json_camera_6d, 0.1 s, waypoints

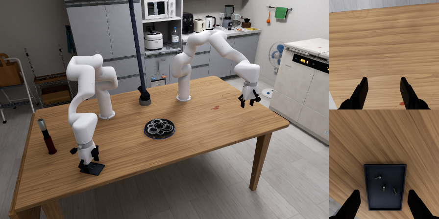R -402 306 1200, 3 86 51, 28 -50 82, 89. L 579 -40 1530, 3 85 52, -95 18 -24, 64. Camera 902, -3 -86 -52
{"right": {"position": [-0.402, 0.306, 1.200], "rotation": [-0.959, -0.118, 0.256, 0.280, -0.501, 0.819], "gripper": 0.089}, "left": {"position": [0.579, -0.040, 1.530], "rotation": [0.300, 0.485, -0.821, -0.953, 0.184, -0.240], "gripper": 0.064}}

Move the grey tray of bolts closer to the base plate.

{"right": {"position": [-0.402, 0.307, 1.201], "rotation": [-0.960, -0.114, 0.257, 0.279, -0.506, 0.816], "gripper": 0.089}, "left": {"position": [0.579, -0.039, 1.530], "rotation": [0.301, 0.490, -0.818, -0.953, 0.180, -0.243], "gripper": 0.064}}
